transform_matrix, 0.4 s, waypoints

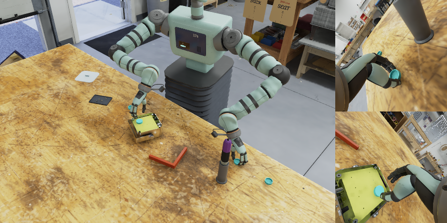R 530 -28 107, 2 1 -100, 99 -15 1, 39, tips 13 13 104, 20 66 106, 6 65 105. L 464 474 14, 0 2 -100, -34 -94 -2, 28, tips 13 -19 105, 20 -58 106, 5 -60 106. Base. Camera 1424 748 1026, -65 -45 -61, -56 83 0
right matrix: 0.152 0.988 0.015 0.530 0.988 -0.152 0.005 -0.028 0.008 0.014 -1.000 0.107; gripper: 0.039; thumb: 0.013 0.013 0.104; index: 0.020 0.066 0.106; middle: 0.006 0.065 0.105
left matrix: 0.940 -0.341 0.002 0.464 -0.341 -0.940 0.019 0.474 -0.004 -0.018 -1.000 0.014; gripper: 0.028; thumb: 0.013 -0.019 0.105; index: 0.020 -0.058 0.106; middle: 0.005 -0.060 0.106
base: 0.000 0.000 0.000

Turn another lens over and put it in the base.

right gripper: 0.040
left matrix: 0.937 -0.349 0.002 0.464 -0.349 -0.937 0.017 0.474 -0.004 -0.016 -1.000 0.014; gripper: 0.011; thumb: 0.014 -0.032 0.102; index: 0.019 -0.053 0.104; middle: 0.005 -0.055 0.104
